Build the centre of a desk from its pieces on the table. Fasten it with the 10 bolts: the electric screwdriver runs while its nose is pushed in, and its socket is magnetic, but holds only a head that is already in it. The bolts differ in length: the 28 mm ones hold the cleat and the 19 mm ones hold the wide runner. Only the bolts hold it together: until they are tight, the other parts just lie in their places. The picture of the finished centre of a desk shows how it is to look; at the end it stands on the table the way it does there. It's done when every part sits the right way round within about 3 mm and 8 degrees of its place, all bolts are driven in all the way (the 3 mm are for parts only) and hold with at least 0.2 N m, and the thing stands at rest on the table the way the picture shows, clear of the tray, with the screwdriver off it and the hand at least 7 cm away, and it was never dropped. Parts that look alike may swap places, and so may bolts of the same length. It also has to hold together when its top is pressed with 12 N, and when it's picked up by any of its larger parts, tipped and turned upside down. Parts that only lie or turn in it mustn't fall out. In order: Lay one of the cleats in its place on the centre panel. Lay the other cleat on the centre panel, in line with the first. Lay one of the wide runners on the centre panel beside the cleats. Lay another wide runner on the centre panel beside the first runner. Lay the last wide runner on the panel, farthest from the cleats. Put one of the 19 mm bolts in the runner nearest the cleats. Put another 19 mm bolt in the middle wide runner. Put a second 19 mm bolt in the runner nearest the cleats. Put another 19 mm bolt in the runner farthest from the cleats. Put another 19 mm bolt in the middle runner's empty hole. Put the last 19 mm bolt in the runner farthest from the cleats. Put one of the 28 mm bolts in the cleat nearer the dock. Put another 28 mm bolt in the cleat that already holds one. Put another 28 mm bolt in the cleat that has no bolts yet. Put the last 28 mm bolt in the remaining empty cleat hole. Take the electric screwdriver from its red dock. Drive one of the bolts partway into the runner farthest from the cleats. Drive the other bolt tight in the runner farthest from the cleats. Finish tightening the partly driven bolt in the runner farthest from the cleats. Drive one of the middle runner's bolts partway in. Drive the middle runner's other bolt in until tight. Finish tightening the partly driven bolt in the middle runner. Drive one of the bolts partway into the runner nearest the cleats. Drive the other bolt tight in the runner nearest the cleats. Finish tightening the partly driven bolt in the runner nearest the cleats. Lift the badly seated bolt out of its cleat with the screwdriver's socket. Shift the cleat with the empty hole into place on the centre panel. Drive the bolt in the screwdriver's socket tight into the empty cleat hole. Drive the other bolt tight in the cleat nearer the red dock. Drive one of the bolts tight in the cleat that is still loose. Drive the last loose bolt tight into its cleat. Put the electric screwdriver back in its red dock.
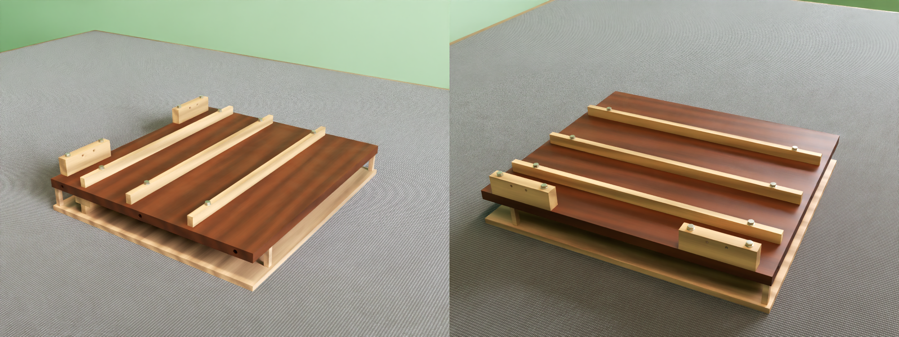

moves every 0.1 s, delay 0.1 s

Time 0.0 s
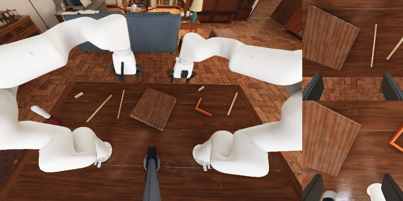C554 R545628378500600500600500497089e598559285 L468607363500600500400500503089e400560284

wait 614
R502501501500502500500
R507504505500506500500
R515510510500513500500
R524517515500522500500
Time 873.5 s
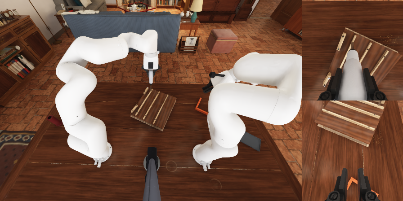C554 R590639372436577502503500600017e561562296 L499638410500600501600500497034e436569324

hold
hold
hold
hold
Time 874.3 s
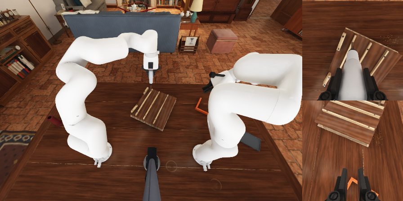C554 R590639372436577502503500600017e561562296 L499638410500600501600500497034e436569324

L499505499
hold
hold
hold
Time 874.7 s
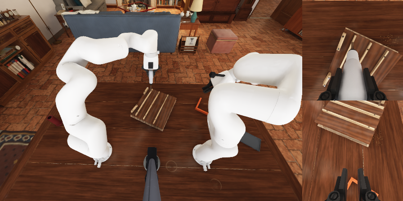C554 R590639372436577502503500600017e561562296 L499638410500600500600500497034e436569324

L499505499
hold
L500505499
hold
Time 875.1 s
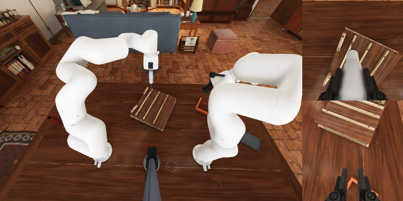C554 R590639372436577502503500600017e561562296 L499638410501600501600500497034e436569324

hold
L499505499
hold
L499506499
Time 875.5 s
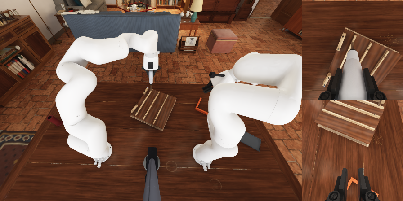C554 R590639372436577502503500600017e561562296 L499638410500600501600500497034e436569324

hold
hold
hold
hold
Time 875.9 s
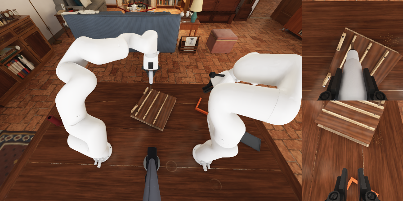C554 R590639372436577502503500600017e561562296 L499638410500600501600500497034e436569324

hold
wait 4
Le505500497
hold
hold
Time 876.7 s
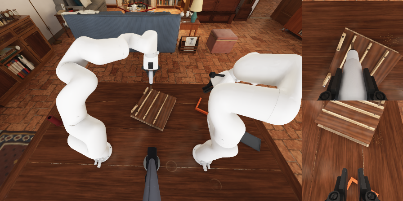C554 R590639372436577502503500600017e561562296 L499638410501600500600499497034e437569323

hold
hold
hold
hold
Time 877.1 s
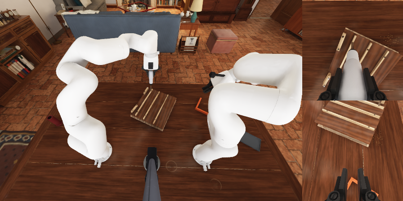C554 R590639372436577502503500600017e561562296 L499638410500600501600500497034e437569323

hold
hold
hold
hold
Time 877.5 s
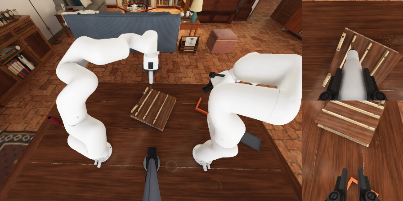C554 R590639372436577502503500600017e561562296 L499638410500600501600500497034e437569323

hold
hold
hold
hold
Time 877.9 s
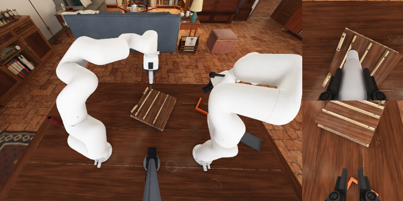C554 R590639372436577502503500600017e561562296 L499638410500600501600500497034e437569323

hold
hold
L500503500499497500500
L500502501499493500500
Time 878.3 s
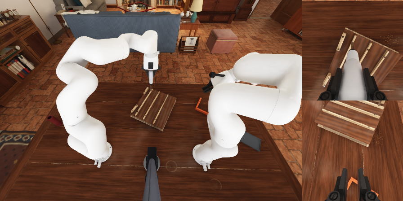C554 R590639372436577502503500600017e561562296 L499638410500600501600500498034e437569323

L500501501500494500500
L500500500
L500498500
L500498500
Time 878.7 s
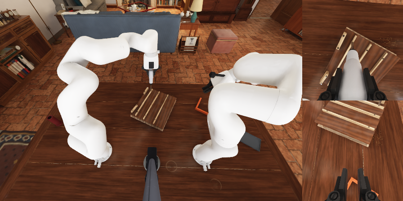C554 R590639372436577502503500600017e561562296 L499638410500600500600500504034e438569323

L500497500
L500496500
L500494500
L500491500
L498488497
L495490490
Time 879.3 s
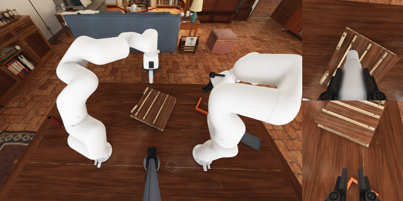C554 R590639372436577502503500600017e561562296 L499636410501600501600499504034e437569323

L490492478499501500500
L485493466
L481495458500502500500
L480497457
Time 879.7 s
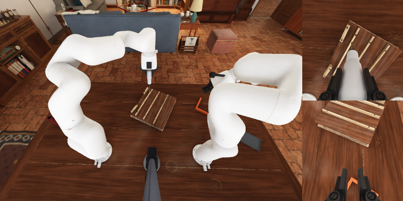C554 R590639372436576502503500600017e561562296 L495633401501600500600499503034e433564314

L480499457500501500500
L478498456499502500500
L478496456
L478496456499501500500
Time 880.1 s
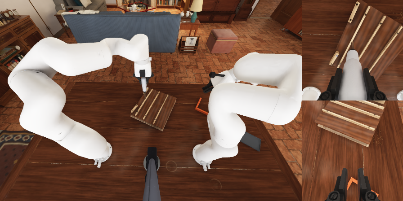C554 R590639372436576502503500600017e561562296 L486632382501600500600499500034e424558295

L479496457500502500500
L479495457500502501500
L483497465
L487499472499501500500
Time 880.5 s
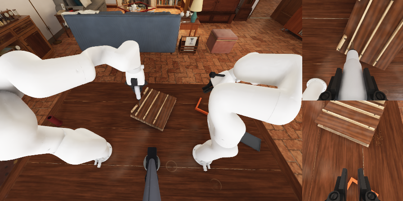C554 R590639372436576502503500600017e561562296 L477631364501600501600499498034e415559276

L493500484
hold
hold
hold
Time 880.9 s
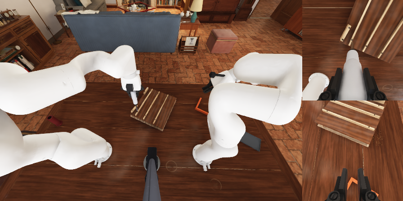C554 R590639372436577502503500600017e561562296 L473631355501600500600499497034e412561268

hold
hold
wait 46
L500500500
L499502501
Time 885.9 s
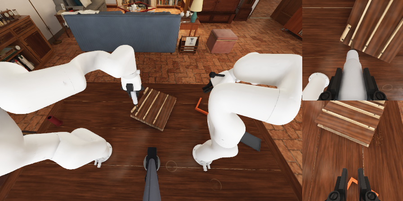C554 R590639372436577502503500600017e561562296 L473631356501600500600499497034e412561268

L499504502
L499504502
L500503501
L500502501
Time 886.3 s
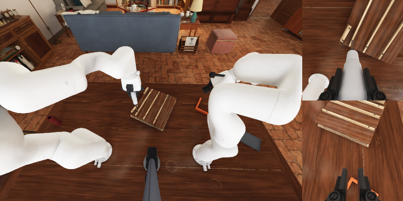C554 R590639372436577502503500600017e561562296 L473633356501600500600499497034e412561269

L500503501
L499503502
L499503501
hold
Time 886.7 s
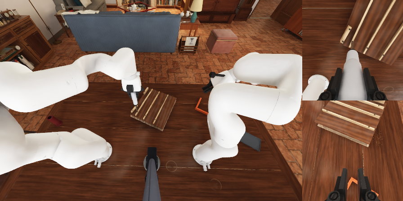C554 R590639372436577502503500600017e561562296 L473635357501600500600499497034e412561269

hold
hold
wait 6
L500500501
hold
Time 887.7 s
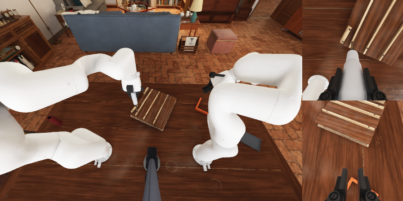C554 R590639372436577502503500600017e561562296 L473635357501600500600499497034e412561269

hold
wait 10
L500500500
hold
L500500500
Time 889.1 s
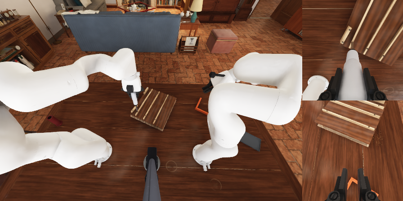C554 R590639372436577502503500600017e561562296 L473635357501600500600499497034e412560269

L500500500
hold
L500500500
L500500500
L500500500
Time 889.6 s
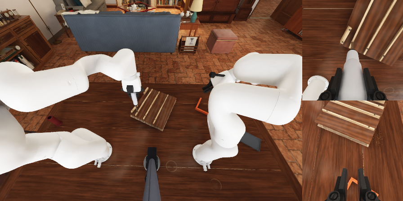C554 R590639372436577502503500600017e561562296 L473636357501600500600499497034e412560270

L500500500
hold
L500500500
L500500500
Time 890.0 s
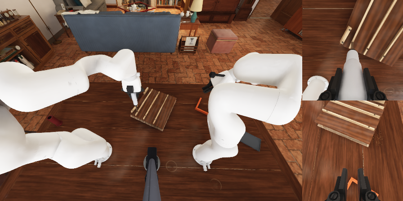C554 R590639372436577502503500600017e561562296 L473636357501600500600499497034e412560270

L500500500
hold
hold
L500501500
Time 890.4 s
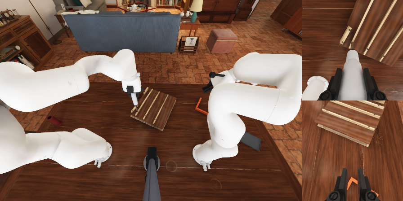C554 R590639372436577502503500600017e561562296 L473636357501600500600499497034e412560270

L500500500
hold
hold
hold
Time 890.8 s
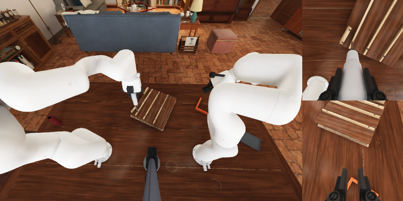C554 R590639372436577502503500600017e561562296 L473637357501600500600499497034e412560270

hold
hold
Le507501496
hold
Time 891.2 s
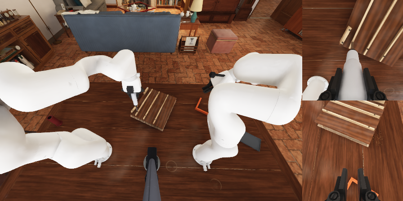C554 R590639372436577502503500600017e561562296 L473637357501600500600499497034e412560270

hold
hold
hold
hold
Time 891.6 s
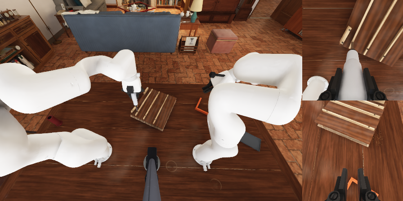C554 R590639372436577502503500600017e561562296 L473637357501600500600499497034e414561268

hold
L500500500
L500502500
L499503499
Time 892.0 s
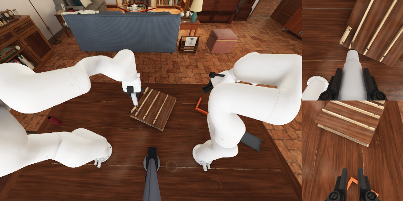C554 R590639372436577502503500600017e561562296 L473637357501600500600499497034e414561269

L499504499
L499504499
L499505499
hold
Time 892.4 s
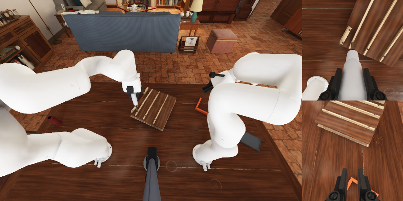C554 R590639372436577502503500600017e561562296 L473637357501600500600499497034e414561268

hold
L499505499
hold
hold
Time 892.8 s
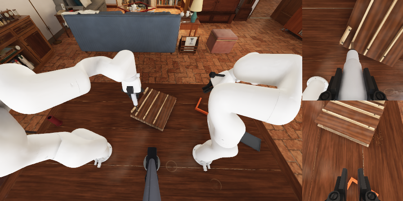C554 R590639372436577502503500600017e561562296 L473637357501600500600499497034e414561268

L499505499
hold
hold
L499505499
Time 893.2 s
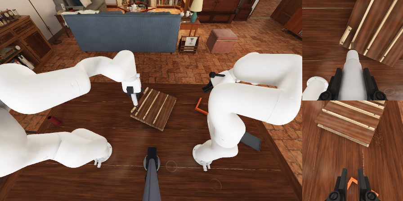C554 R590639372436577502503500600017e561562296 L473637357501600500600499497034e414561268

hold
L499506499
hold
hold
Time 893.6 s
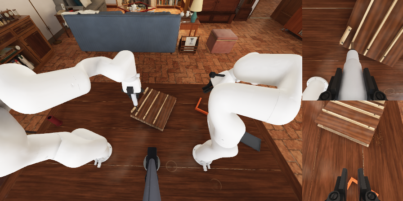C554 R590639372436577502503500600017e561562296 L473638357501600500600499497034e414561268

hold
hold
hold
hold
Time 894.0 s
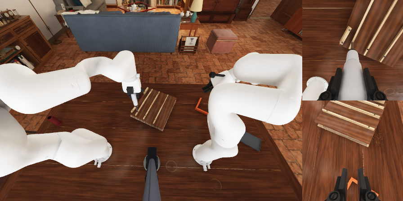C554 R590639372436577502503500600017e561562296 L473638357501600500600499497034e414561268

hold
hold
hold
hold
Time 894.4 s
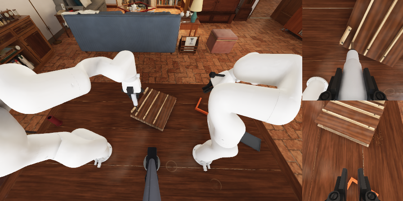C554 R590639372436577502503500600017e561562296 L473638357501600500600499497034e414561268

hold
hold
hold
L499505499
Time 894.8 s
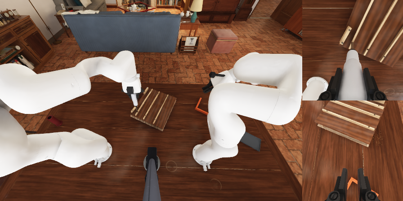C554 R590639372436577502503500600017e561562296 L473638357501600500600499497034e414561268

hold
hold
hold
hold
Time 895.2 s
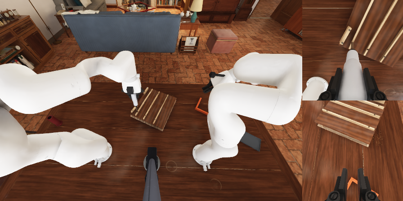C554 R590639372436577502503500600017e561562296 L473638357501600500600499497034e414561268

hold
L499505499
hold
hold
